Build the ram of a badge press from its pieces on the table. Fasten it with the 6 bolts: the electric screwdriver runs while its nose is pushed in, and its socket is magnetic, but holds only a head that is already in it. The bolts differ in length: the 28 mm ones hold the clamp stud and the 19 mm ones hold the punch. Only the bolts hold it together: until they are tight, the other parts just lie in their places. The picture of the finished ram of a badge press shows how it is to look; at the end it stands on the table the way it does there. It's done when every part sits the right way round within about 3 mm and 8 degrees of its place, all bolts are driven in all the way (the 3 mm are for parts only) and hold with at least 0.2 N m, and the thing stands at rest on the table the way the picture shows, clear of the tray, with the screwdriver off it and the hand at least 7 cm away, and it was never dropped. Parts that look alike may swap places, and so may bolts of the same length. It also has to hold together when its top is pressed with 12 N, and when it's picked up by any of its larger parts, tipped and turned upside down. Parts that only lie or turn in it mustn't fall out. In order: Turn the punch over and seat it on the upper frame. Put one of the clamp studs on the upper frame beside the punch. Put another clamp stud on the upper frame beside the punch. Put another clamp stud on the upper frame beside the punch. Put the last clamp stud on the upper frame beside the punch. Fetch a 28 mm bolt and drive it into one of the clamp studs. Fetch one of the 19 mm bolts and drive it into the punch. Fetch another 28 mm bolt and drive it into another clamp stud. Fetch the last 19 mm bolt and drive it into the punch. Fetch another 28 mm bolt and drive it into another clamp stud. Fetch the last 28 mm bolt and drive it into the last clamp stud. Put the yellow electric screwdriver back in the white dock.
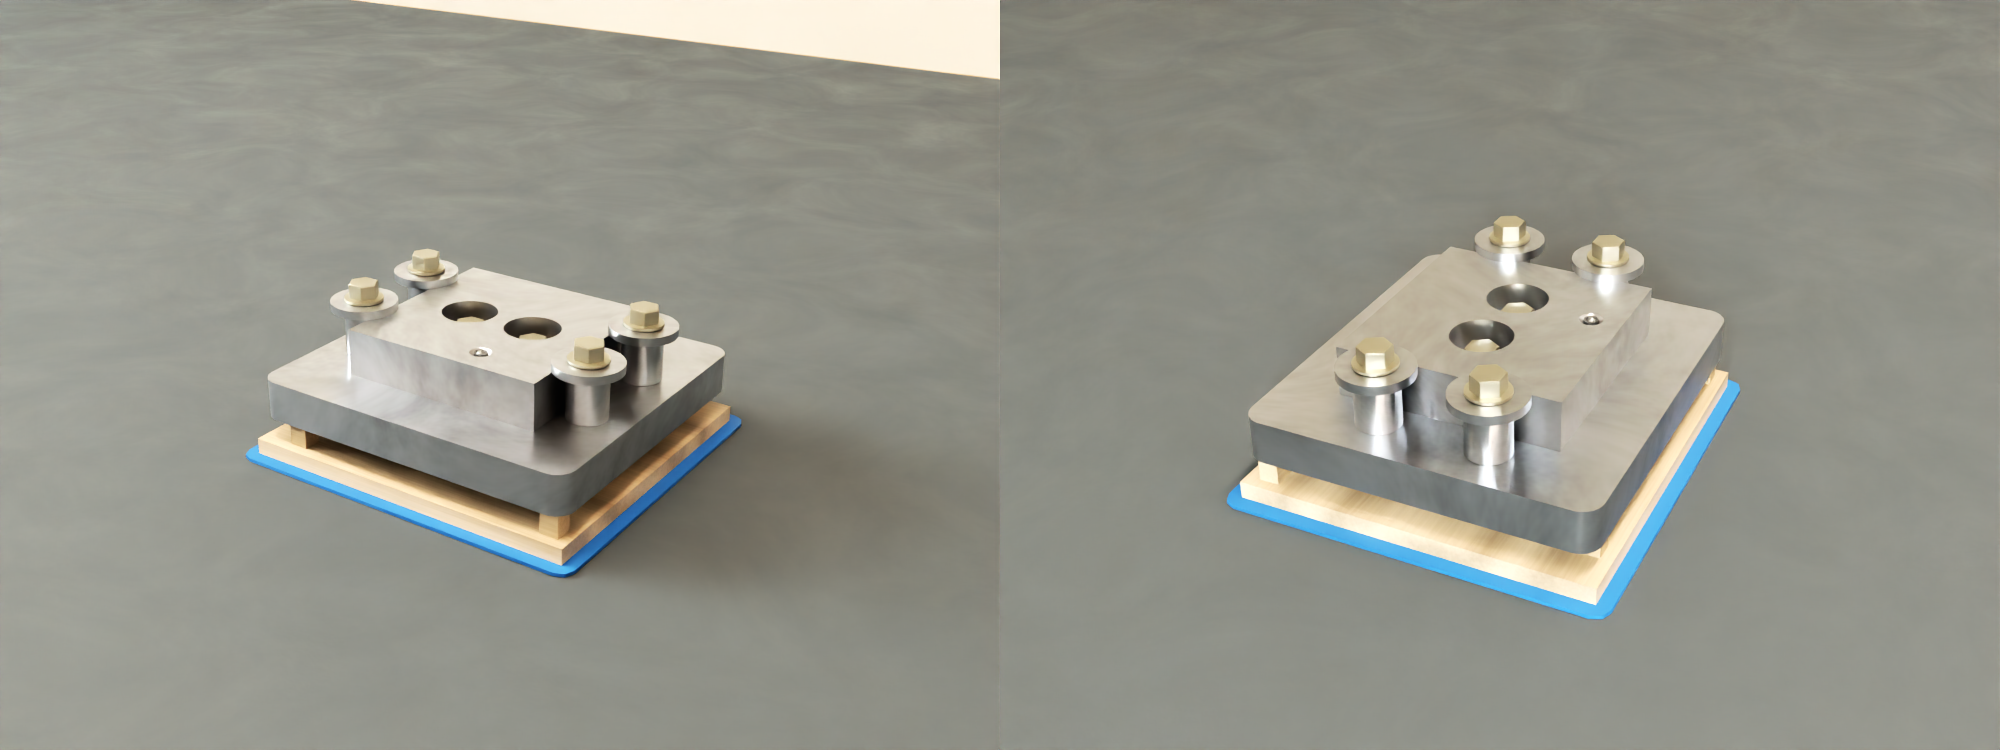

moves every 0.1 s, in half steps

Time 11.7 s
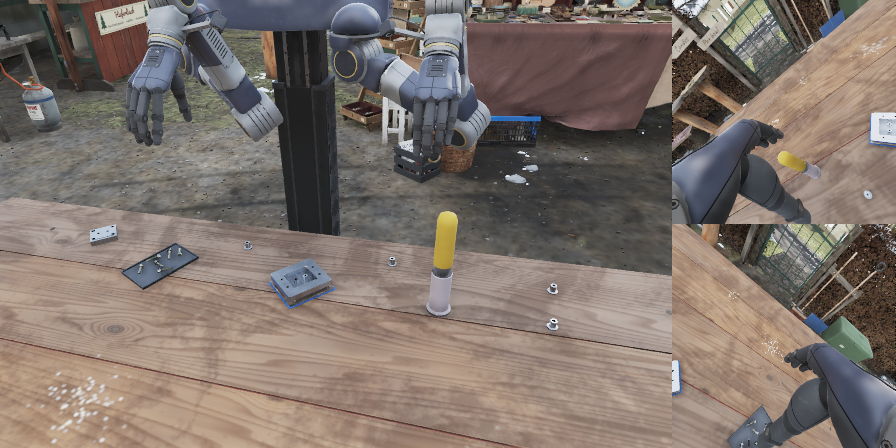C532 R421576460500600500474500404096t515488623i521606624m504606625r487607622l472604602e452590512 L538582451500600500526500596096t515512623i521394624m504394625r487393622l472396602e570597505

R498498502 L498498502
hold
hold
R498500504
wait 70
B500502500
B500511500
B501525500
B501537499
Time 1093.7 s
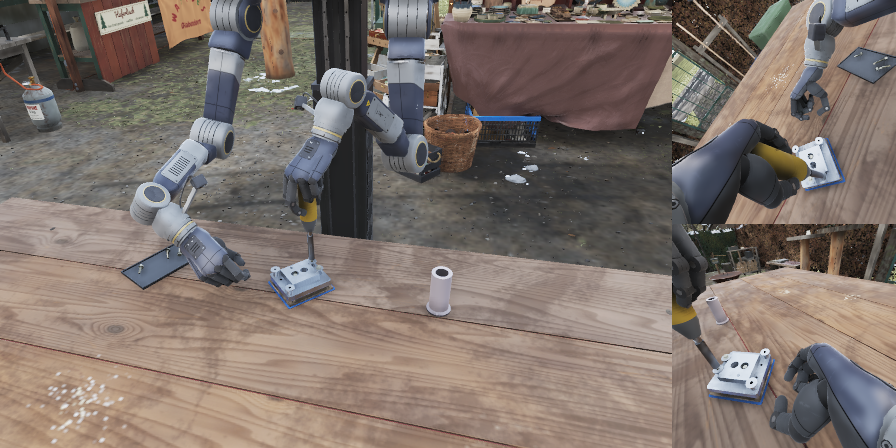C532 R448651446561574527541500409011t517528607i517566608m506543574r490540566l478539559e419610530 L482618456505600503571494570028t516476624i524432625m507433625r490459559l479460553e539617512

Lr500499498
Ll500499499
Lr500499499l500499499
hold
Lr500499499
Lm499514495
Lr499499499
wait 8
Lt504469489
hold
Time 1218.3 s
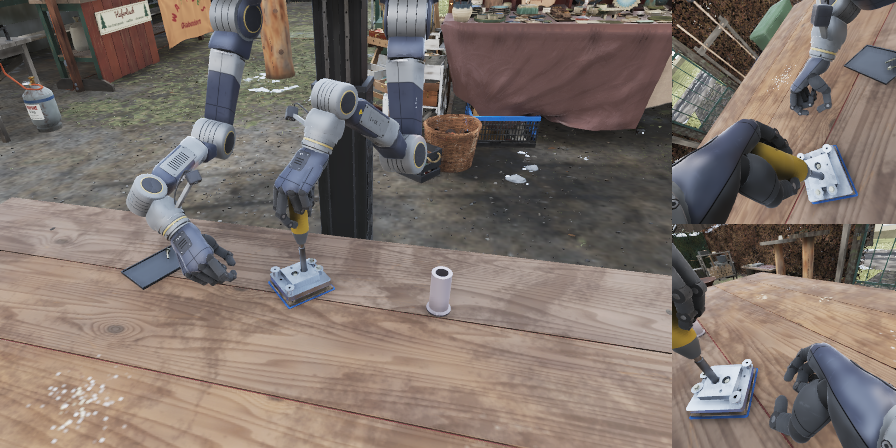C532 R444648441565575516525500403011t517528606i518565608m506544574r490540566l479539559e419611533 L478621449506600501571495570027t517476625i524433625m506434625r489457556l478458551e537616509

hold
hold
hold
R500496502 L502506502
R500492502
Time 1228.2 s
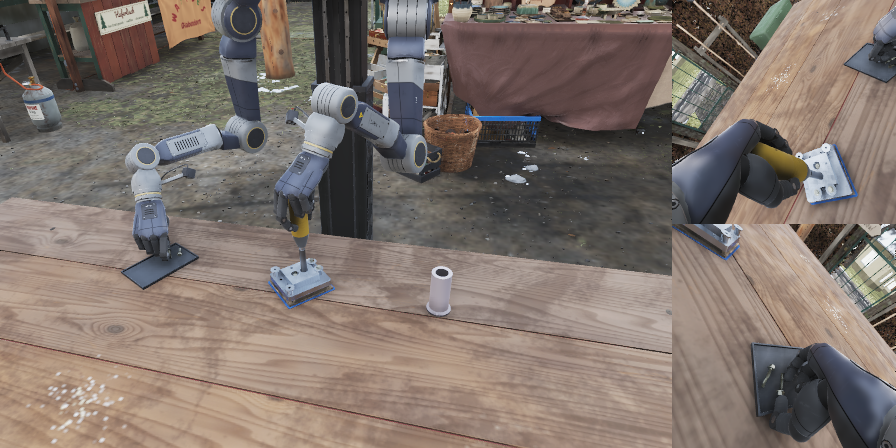C532 R392665481500600500525500403011t517529606i518564607m506544566r490541559l478540554e435620561 L478623449505600501571495570027t516476624i524433625m506434625r489457556l478458551e537616510

Rt501502500i500498500
Ri500498500
Rt500502500i500498500
Ri500498500
Rt500502500i500498500
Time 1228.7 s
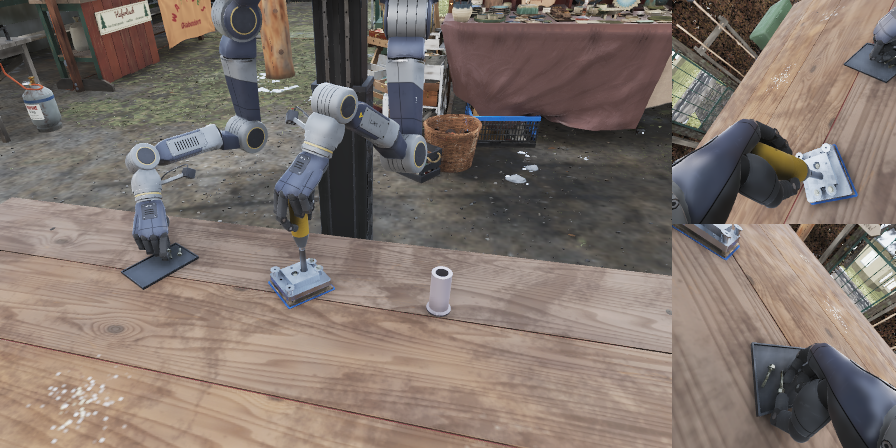C532 R392665481500600500525500403006t517531606i518561607m506544566r490541559l478540554e435620561 L478623449505600501571495570027t516476624i524433625m506434625r489457556l478458551e537616510

Rt500502499i500498500
Rt500502499i500498500
Rt500502500
Rt500502500i500498500
hold
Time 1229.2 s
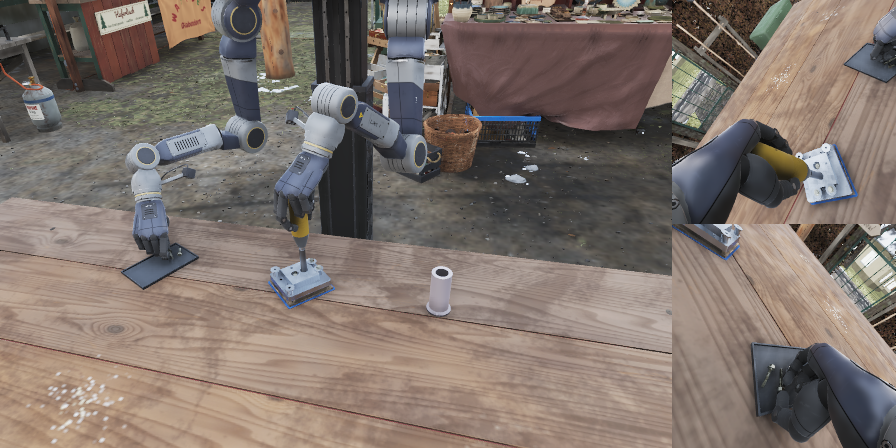C532 R392665481500600500525500403002t518534605i518559607m506544566r490541559l478540554e435620561 L478623449505600501571495570027t516476624i524433625m506434625r489457556l478458551e537616510

R502500500t500502500i500498500
hold
Rt500502500i500498500
hold
hold
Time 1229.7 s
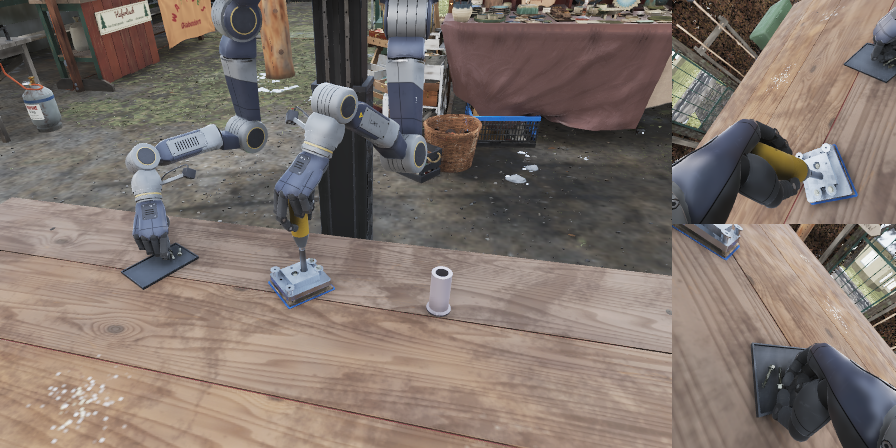C532 R392665481500600500525500403000t518536605i519557607m506544566r490541559l478540554e435620561 L478623449505600501571495570027t516476624i524433625m506434625r489457556l478458551e537616510

Rt500502499i500498499
hold
hold
Rt500501500
hold
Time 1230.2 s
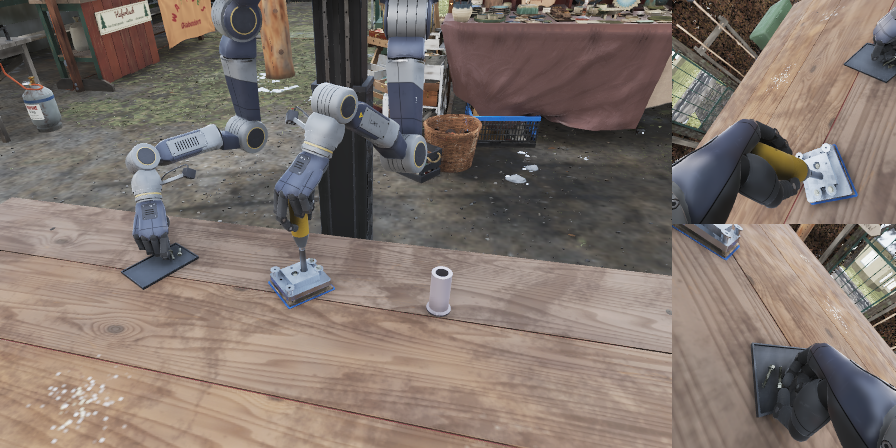C532 R392665481500600500525500403000t518538605i519556607m506544566r490541559l478540554e435620561 L478623449505600501571495570027t516476624i524433625m506434625r489457556l478458551e537616510

hold
Rt500501500i500498500
hold
hold
Rt500502499
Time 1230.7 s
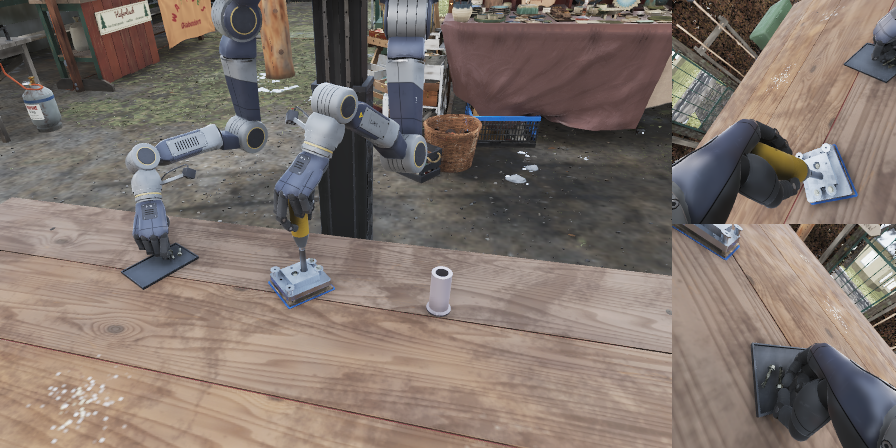C532 R392665481500600500525500403000t518538605i519555607m506544566r490541559l478540554e435620561 L478623449505600501571495570027t516476624i524433625m506434625r489457556l478458551e537616510

Rt500501500
Ri500499500
Rt500499500i500501500 Lt502469489
R500498500t500491501i499509501m500500502r500500502l500500502
R500496500t500493501i499507501m500501504r500498503l500499504
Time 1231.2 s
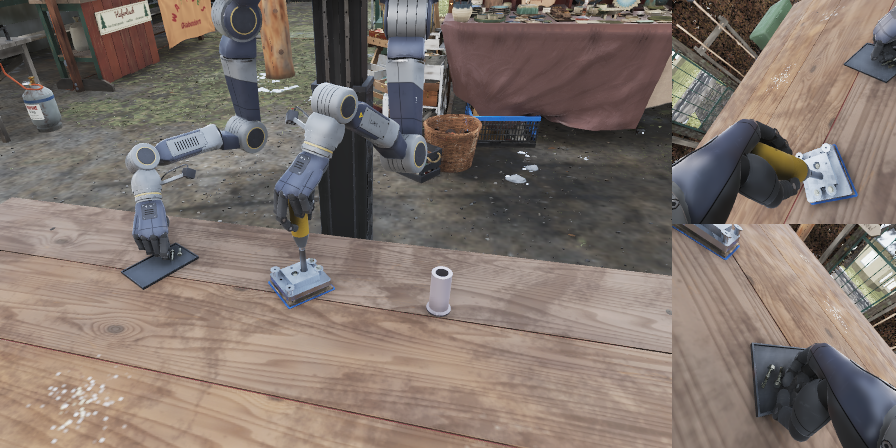C532 R392665481500600500525500403000t518536605i519557607m506544567r490541560l478540554e435620561 L478623449505600501571495570027t516476624i524433625m506434625r489457556l478458551e537616510

R500488500t499487501i498513500r500498504
R498478502t500495501i499505500m500500505l501499503
R494468501t499489501i499511500m500499504r500500502l501500502
R492464499i499507500r500500502
R488470497m500500502l500500501
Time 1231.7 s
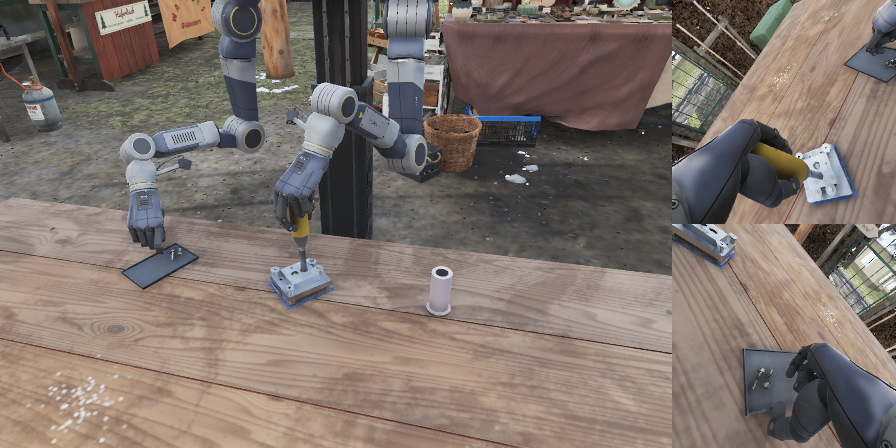C532 R391658481500600500525500403021t517522607i517572608m506543573r490540564l479539559e433620560 L478623449505600501571495570027t516476624i524433625m506434625r489457556l478458551e537616510

R486484498t500498499r500501502 Li497516494
R490496499t500500499
R496502500
R500502500 Li498516495
hold
hold
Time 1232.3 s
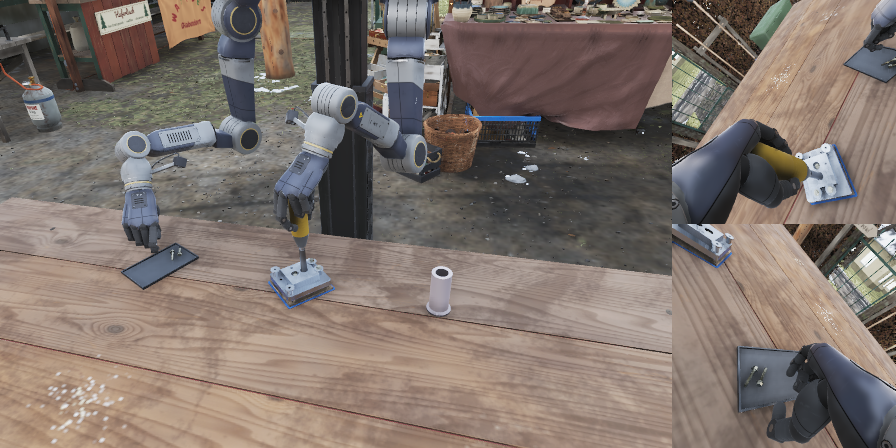C532 R389657480500600500525500403024t517520606i516574608m506544574r490540566l478539559e431619559 L478623449505600501571495570027t516476624i523433625m506434625r489457556l478458551e537616510

hold
hold
Lt501469489
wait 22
R502500500
R506504499
R514508498
R522514497500498500500
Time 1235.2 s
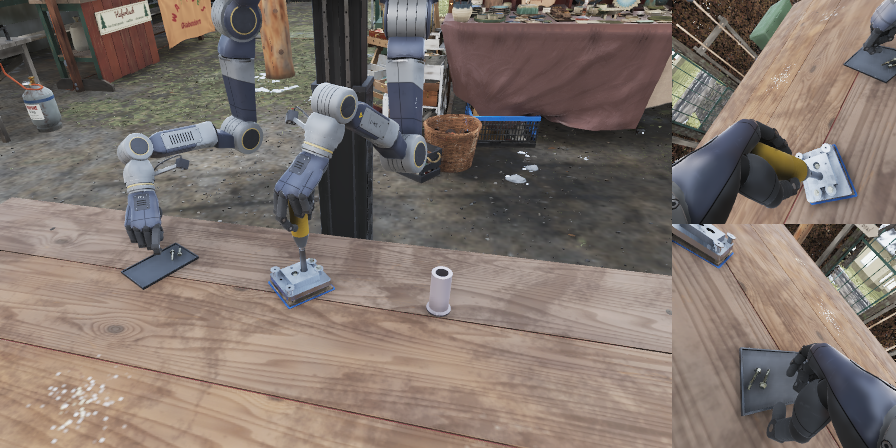C532 R390658480500600500525500403024t517520606i516574608m506544574r490540566l478539559e432620559 L478623449505600501571495570027t516476624i523433625m506434625r489457556l478458551e537616510

R526518495
R526520495500496500500
R522520495
R512518499
R502516502
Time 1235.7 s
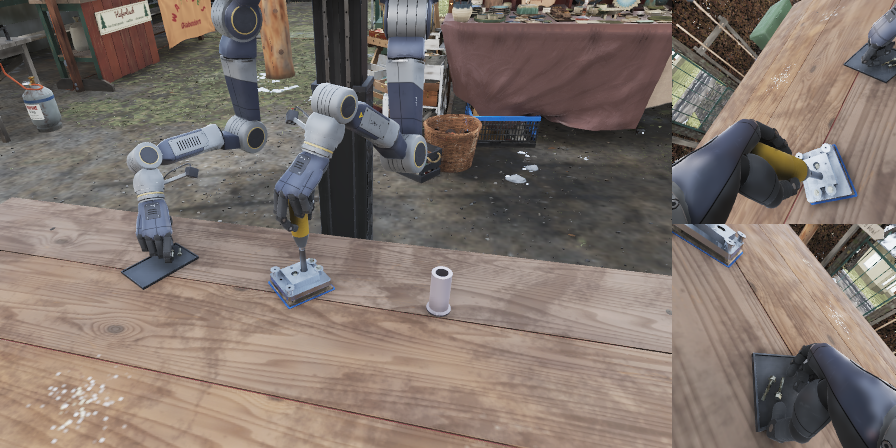C532 R395664479500600500527500404024t517520606i516574608m506544574r490540566l478539559e434620560 L478623449505600501571495570027t516476624i523433625m506434625r489457556l478458551e537616510

R500512500
R502506500 Lt500469489
R502502500
hold
Rt500499500
Rt500502500i501497500m500500499r500500499l501500499
Rm500500497r500500497l501500497
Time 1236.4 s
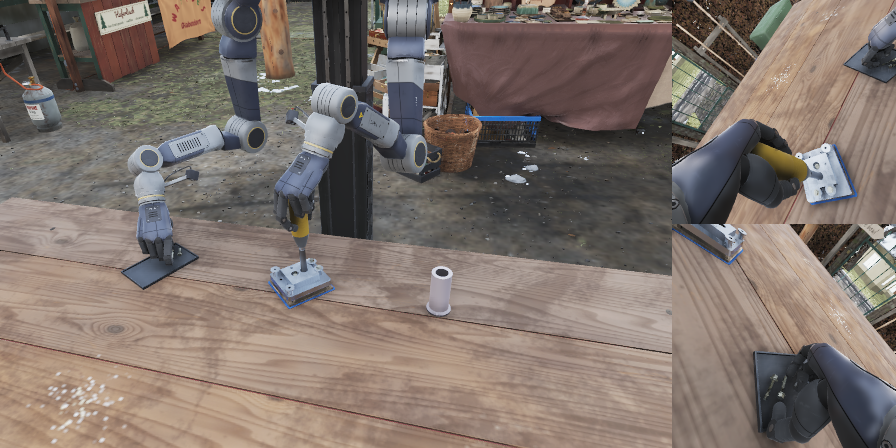C532 R395665478500600500527500404023t517520606i517572607m506544574r490540566l479539559e435620560 L478623449505600501571495570027t516476624i523433625m506434625r489457556l478458551e537616510

hold
Rt500503499i500497499m500500497r500500497
Rm500500497r500500497l500501498 Li499515495
Rt500503500m500500497l500501498
Rt500502500i500498500m500500497r500501497
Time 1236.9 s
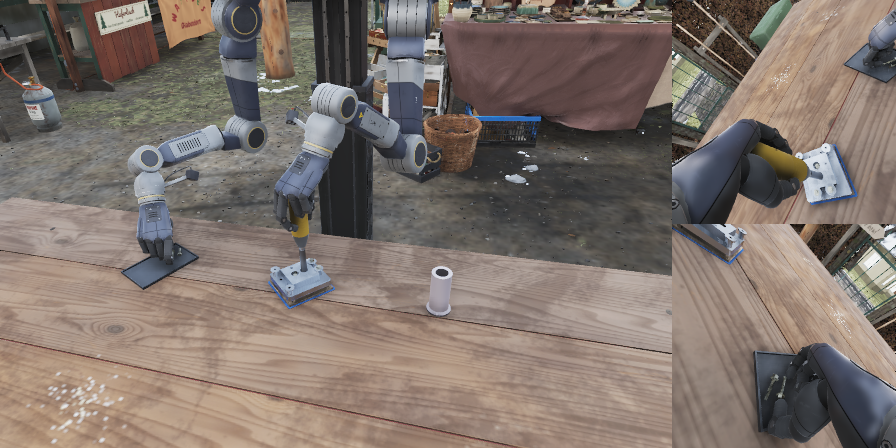C532 R395665479500600500527500404018t517524606i517569607m506544569r490540561l479540555e435620560 L478623449505600501571495570027t516476624i524433625m506434625r489457556l478458551e537616510

Rt500502500m500500497l500501499
Rt500502500i500498500 Lt501469489
Rt500503500i500498500r500501499l500500499
Ri500497500
hold
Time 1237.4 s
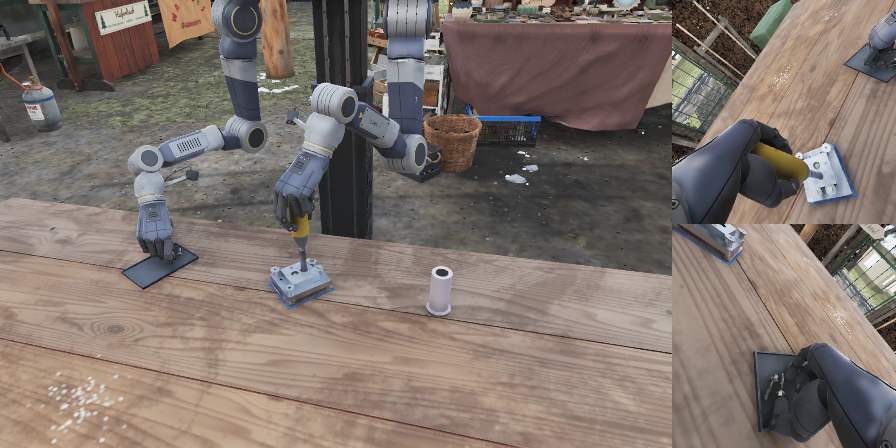C532 R395665479500600500527500404013t517526606i518566607m506544566r490542559l478541553e435620560 L478623449505600501571495570027t516476624i524433625m506434625r489457556l478458551e537616510

Rt501502500i500498500
Rt501503500i500498500
hold
Rt500502499i500498500
Rt500502499i500498500
R500500500500502500500
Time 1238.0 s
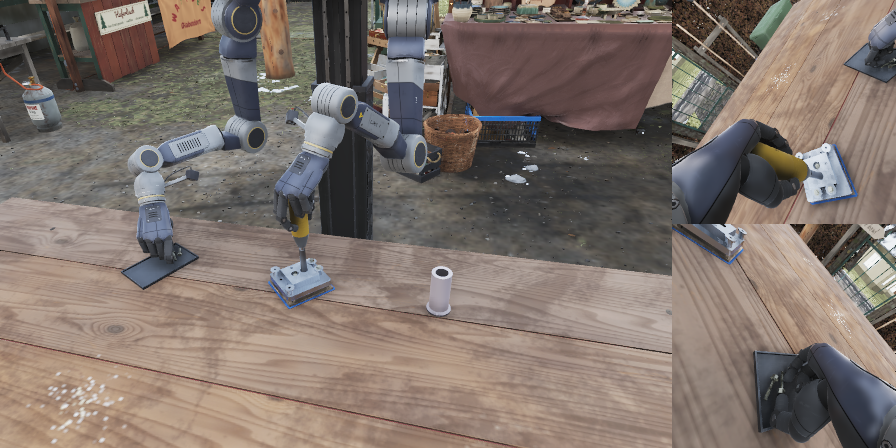C532 R395665478500600500527500404008t517530605i518563607m506544566r490542559l478540553e435620560 L478623449505600501571495570027t516476624i524433625m506434625r489457556l478458551e537616510

R500498500500504500500t500502500i500498500
R500498498500510500500t500502500
R498498496500516500500i500498500
R502498502500496500500t500502500i500498500 Lt502469489
hold
